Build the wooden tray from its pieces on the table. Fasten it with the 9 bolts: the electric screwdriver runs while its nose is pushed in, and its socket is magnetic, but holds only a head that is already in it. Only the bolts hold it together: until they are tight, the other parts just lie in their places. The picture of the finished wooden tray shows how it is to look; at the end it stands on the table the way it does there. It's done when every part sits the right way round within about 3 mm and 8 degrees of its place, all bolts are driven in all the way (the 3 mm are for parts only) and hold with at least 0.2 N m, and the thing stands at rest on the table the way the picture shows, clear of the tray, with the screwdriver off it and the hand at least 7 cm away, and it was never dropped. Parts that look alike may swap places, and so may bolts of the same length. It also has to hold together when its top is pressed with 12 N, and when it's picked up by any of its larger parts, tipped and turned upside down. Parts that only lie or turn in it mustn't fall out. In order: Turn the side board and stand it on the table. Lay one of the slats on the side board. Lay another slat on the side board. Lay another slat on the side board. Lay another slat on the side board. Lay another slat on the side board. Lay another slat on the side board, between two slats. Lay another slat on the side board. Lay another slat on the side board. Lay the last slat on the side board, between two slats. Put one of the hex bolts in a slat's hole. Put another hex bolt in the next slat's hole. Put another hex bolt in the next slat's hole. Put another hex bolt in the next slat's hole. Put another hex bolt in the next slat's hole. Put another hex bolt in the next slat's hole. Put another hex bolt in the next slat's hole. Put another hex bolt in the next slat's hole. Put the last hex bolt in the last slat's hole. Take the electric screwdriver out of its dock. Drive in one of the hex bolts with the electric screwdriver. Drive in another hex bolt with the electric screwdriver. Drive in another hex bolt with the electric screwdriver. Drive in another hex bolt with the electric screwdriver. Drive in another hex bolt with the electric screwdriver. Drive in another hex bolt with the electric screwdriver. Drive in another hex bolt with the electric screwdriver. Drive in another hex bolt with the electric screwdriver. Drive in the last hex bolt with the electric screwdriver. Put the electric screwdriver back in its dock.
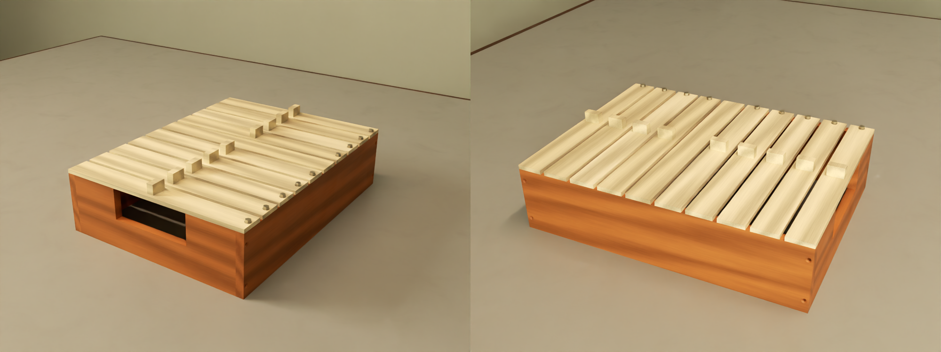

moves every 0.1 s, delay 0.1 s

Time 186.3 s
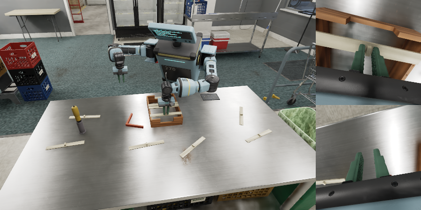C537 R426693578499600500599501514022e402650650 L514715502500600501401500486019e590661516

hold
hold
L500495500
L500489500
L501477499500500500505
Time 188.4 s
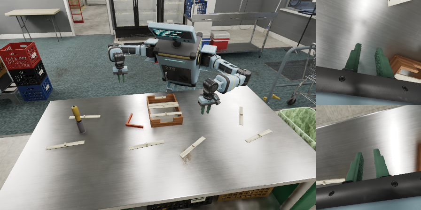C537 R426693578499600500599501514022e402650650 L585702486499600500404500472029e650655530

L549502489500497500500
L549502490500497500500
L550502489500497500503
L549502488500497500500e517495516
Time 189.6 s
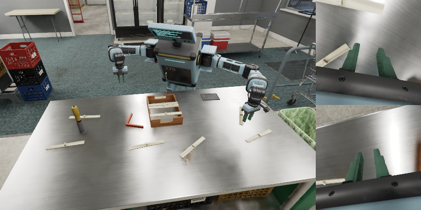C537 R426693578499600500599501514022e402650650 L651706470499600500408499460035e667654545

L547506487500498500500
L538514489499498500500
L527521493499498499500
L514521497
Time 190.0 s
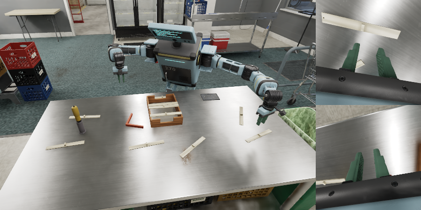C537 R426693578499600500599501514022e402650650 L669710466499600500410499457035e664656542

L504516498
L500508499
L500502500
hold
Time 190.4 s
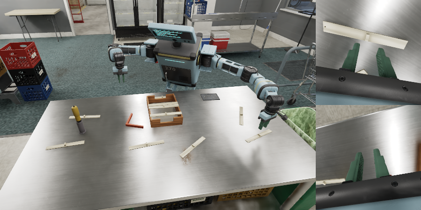C537 R426693578499600500599501514022e402650650 L672716465500600500410500456035e663657541

hold
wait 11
L500502500500500500503
L500505500
L500510500500500500488
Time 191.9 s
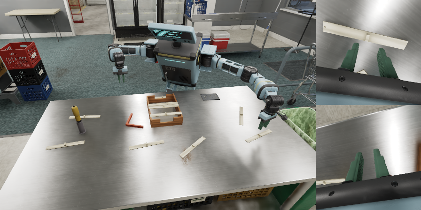C537 R426693578499600500599501514022e402650650 L672717465500600500410500456038e663657541

L501519500
L502526500500501500492e497504497
L502530500
L501528500
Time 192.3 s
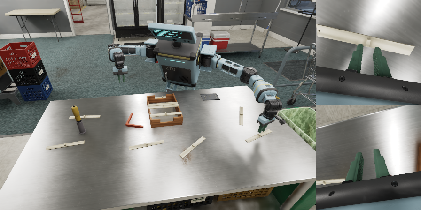C537 R426693578499600500599501514022e402650650 L672727465500600500410500457021e662660540

L501521501
L500512500
L500505500
L500502500
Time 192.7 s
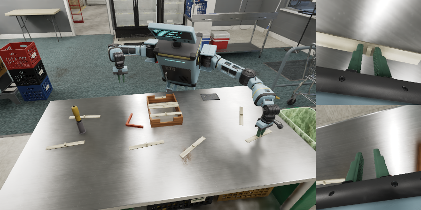C537 R426693578499600500599501514022e402650650 L672734465500600500410500457021e661662539

L500501500
hold
hold
L500500500500500500478
hold
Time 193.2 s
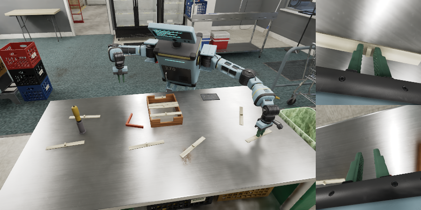C537 R426693578499600500599501514022e402650650 L672734465500600500410500457019e661662539

hold
hold
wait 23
L500497500
L501492500
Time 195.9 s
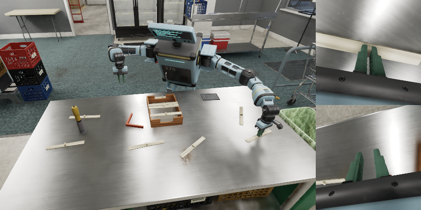C537 R426693578499600500599501514022e402650650 L672734465500600500410500457007e661662539

L500483501
L499472502
L499462501
L499455501
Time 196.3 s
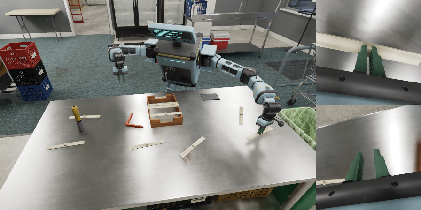C537 R426693578499600500599501514022e402650650 L672724465500600499410500457007e664658542

L494454503
L485456508
L474465513501501500500
L466477518501502500500
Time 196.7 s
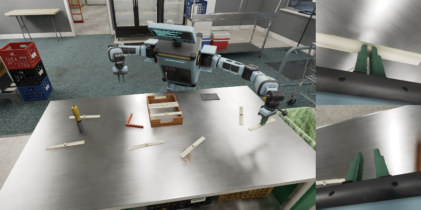C537 R426693578499600500599501514022e402650650 L668704468500600499410500457007e667653546

L460488521501503501500
L457495523
L456498525500502501500
L455497525500503501500
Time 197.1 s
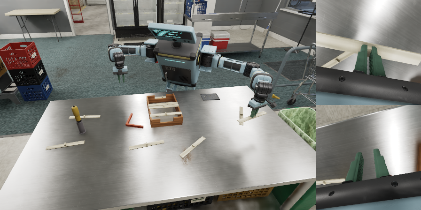C537 R426693578499600500599501514022e402650650 L650699477500600500408500460007e672652552

L455497524
L455498524501502500500
L455499524501503500500
L455500524501503501500e496497494
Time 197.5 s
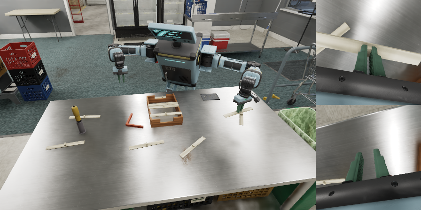C537 R426693578499600500599501514022e402650650 L631698488501600499407500464007e672652552

L455500524501502501500
L456498524501502501500
L456498524501502500500
L457497524500502500500
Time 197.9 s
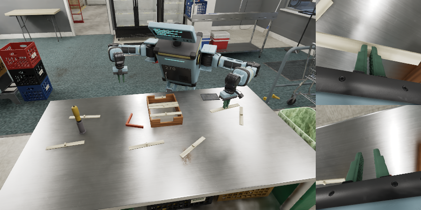C537 R426693578499600500599501514022e402650650 L611697499500600500406500467007e668652547

L456497523500503501500e485498481
L456497523501503501500
L456497522500502500500
L456498523500502500500
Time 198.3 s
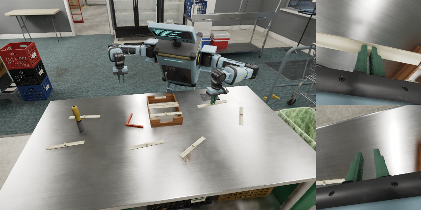C537 R426693578499600500599501514022e402650650 L592696509500600500404500471007e660652538

L457498523501502501500e472497475
Re500501501 L457498523501502501500
L457497523500503500500e464498475
L457498524500503500500
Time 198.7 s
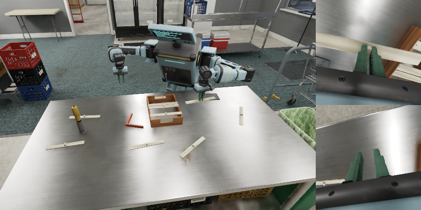C537 R426692578499600500599501514022e402650650 L572694520500600500404500474007e646650527

L458500524501502500500
L456496523500502501500
L456497523500502501500
L457498523500503500500
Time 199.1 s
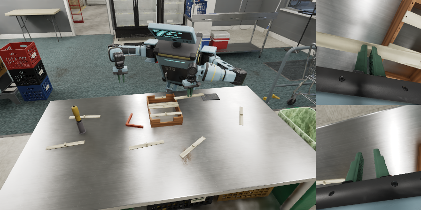C537 R426693578499600500599501514022e402651650 L553694530500600500403500477007e626650518

L457499523e450494489
L456499524500502501500
L456498525500503501500
L457498525
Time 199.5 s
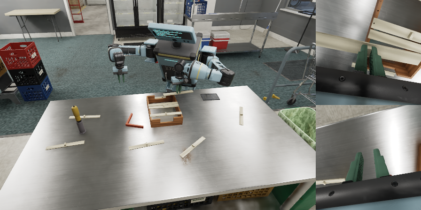C537 R426693578499600500599501514022e402651650 L534693541500600500402500481007e602648514

L457497525500502500500
L456497525500503500500
L460501523
L467508519500501501500
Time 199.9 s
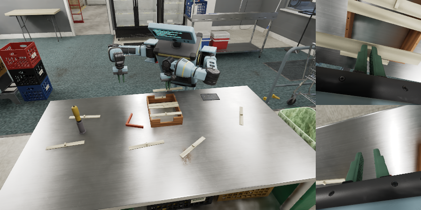C537 R426693578499600500599501514022e402651650 L515692552501600500401501484007e580647517

L477513513500501501500
L490514506
L499510501
hold
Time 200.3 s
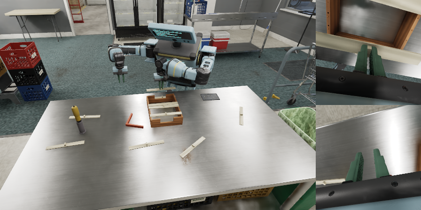C537 R426693578499600500599501514022e402651650 L507697557500600500401500485007e574650519

hold
hold
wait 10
L500503500
L500506499
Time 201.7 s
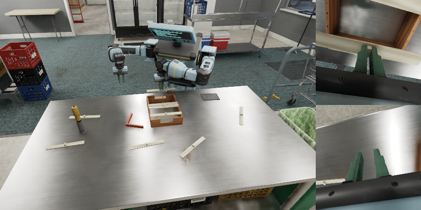C537 R426693578499600500599501514022e402651650 L507698557500600500401500485007e574650519

L499511499
L499516500
L499520500
L499523498500501500500
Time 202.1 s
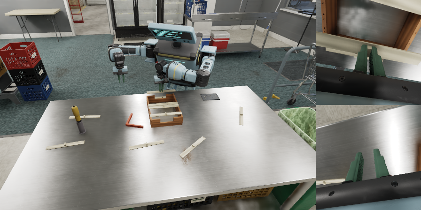C537 R426693578499600500599501514022e402651650 L507704557500600500401500485007e574654519

L500522498e502509500
L501518498
L501513499
L501509500
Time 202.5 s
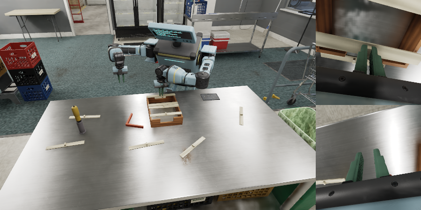C537 R426693578499600500599501514022e402650650 L507713556500600500401500486007e574658519

L500504500
L500502500
L500502500
L500503500
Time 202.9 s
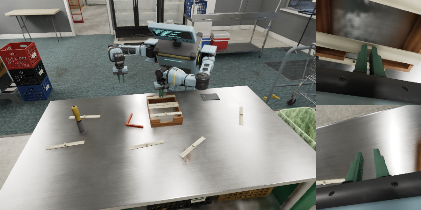C537 R426693578499600500599501514022e402650650 L507714556500600500401500486007e575658519

L500504500
L500503500
L500503500
hold
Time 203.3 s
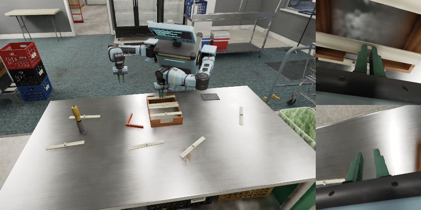C537 R426693578499600500599501514022e402650650 L507715556500600500401500486007e574659519

hold
hold
hold
hold
hold
hold
hold
hold
hold
hold
hold
L500502500500499500500
L500501500
hold
L500501500
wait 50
L500501499500500500514
hold
hold
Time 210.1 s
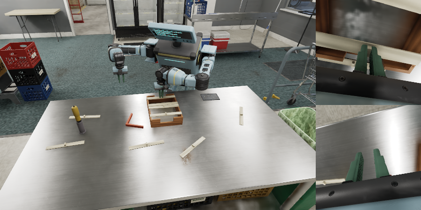C537 R426693578499600500599501514022e402650650 L507716556500600500401500486018e575659519

L500501500
L500499500
L501495500
L501488500
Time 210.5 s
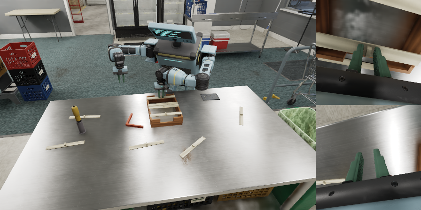C537 R426693578499600500599501514022e402650650 L507715556500600500401500486021e575659519

L500480501
L500475501500500500504
L501473500
L501476499500500499497
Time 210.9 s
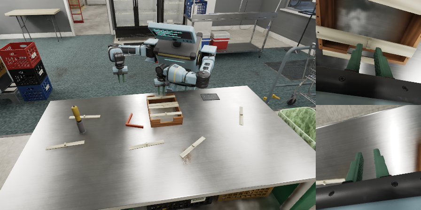C537 R426693578499600500599501514022e402650650 L507705556500600500401500486025e575653519

L500484500
L499492500500500500500
L499496500
hold
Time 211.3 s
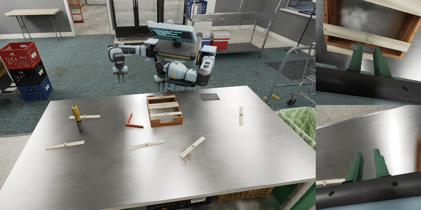C537 R426693578499600500599501514022e402650650 L507700556500600500401500486022e574651519

hold
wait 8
B500499500
B502496500
B505492500
